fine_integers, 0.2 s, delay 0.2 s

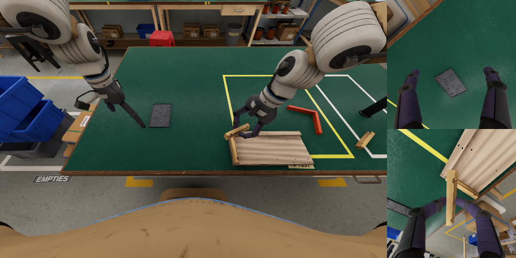R 346 -162 115, -3 26 -96, -86 -51 -11, 14, tips 0 -16 145, 0 14 145. L 388 240 141, 0 0 -100, 50 87 0, 126, tips 0 74 146, 0 -74 147. Base. Head 0 57. Camera 100 0 505, 54 0 -84, 0 -100 0
34636,-16247,11450,-25438,14269,2272,1368,0,-1579,14532,0,1449,14542,38798,24005,14096,-8076,-30326,44,12610,0,7418,14633,0,-7394,14708,0,0,0,7,9957

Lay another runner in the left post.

32929,-19648,10077,-29046,7914,815,0,0,-855,14268,0,246,14116,38809,23996,14081,-8085,-30329,47,12610,0,7419,14630,0,-7331,14713,-1,13,1,4,9957
